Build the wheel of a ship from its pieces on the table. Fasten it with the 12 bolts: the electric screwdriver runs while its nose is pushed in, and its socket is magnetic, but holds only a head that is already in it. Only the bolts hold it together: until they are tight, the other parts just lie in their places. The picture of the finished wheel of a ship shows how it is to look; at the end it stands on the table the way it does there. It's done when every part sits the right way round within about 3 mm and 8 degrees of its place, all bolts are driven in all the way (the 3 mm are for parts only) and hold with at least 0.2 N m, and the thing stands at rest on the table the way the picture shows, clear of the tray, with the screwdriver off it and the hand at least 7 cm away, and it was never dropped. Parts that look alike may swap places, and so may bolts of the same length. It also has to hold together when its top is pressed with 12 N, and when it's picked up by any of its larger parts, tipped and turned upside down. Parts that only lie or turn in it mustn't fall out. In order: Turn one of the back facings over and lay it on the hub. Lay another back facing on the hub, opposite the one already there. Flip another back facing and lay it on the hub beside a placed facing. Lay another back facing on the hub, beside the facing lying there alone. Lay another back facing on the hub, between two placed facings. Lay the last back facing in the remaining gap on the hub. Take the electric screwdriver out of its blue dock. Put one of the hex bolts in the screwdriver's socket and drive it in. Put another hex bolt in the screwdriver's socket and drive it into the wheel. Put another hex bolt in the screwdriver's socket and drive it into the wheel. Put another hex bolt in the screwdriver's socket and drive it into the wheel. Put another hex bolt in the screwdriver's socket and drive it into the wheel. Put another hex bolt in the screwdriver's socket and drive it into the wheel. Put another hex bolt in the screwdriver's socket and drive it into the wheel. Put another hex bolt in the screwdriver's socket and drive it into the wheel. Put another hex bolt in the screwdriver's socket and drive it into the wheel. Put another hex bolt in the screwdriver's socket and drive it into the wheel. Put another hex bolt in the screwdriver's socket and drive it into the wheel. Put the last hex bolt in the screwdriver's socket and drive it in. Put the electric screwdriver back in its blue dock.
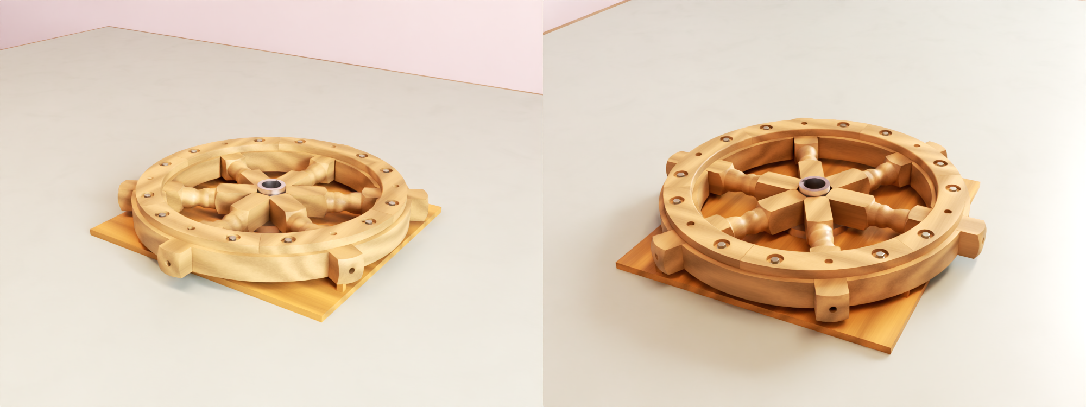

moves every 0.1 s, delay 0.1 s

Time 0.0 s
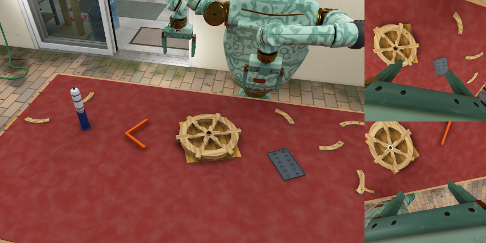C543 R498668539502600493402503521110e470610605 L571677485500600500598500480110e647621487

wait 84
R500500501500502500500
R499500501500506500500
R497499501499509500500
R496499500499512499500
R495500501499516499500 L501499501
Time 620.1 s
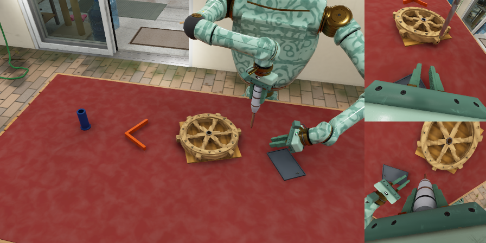C543 R574689488498600492426504567037e513632526 L592736465427562530537498593020e689675487

R468497518501500500500 L510497484495474474500
R466498519 L511497485497474474500
R463499520 L514498483500471472500
R458500522e465503530 L516500481503466470500
R455502524 L517501481506463471500
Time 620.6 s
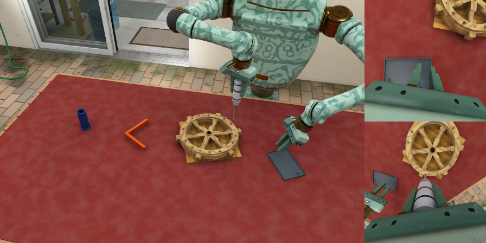C543 R556688498498600492426504567037e496631537 L601734456459591497488497599020e688659480

R455503526501501500500 L517501483509463473500
R455505526 L517501485512464476500
R455507524 L515500487513464480500
R459508521 L513499488514463484500
R466508519 L512500489515463487500
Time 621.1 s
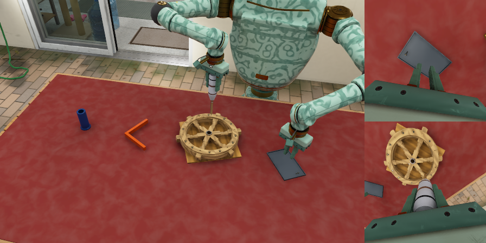C543 R532692510498600493426504568037e479633558 L611734450502600504429499570020e671654474

R475506514 L511501489514464491500
R483504509 L509504490512464494500
R491501505 L508506489510464497500
L507508488508464499500
R500499501 L506509488506467500500
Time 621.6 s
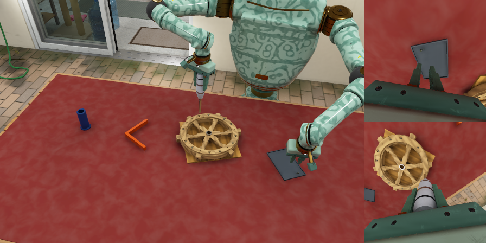C543 R522695516498600493426504568037e473634570 L616735446502595530401499510020e661657474

L504508490504472500500
L503505492502479500500
R500498501 L502504495501485500500
L501502497500492501500
hold
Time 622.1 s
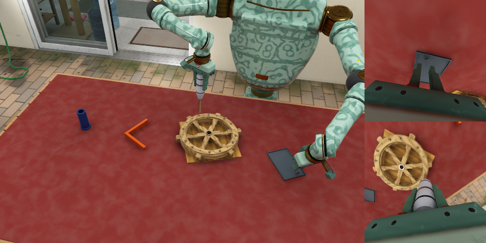C543 R522695516498600493426503568037e473634570 L616739443489594534405500469020e660662475

hold
hold
hold
hold
hold
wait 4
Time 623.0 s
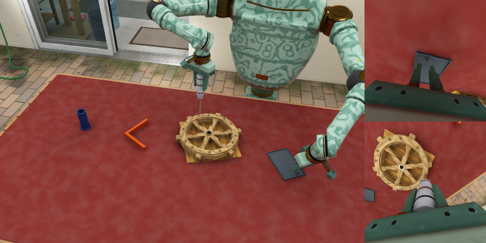C543 R522695516498600493426503568037e473634570 L616739443488594533405499468020e661662475

hold
hold
hold
hold
hold
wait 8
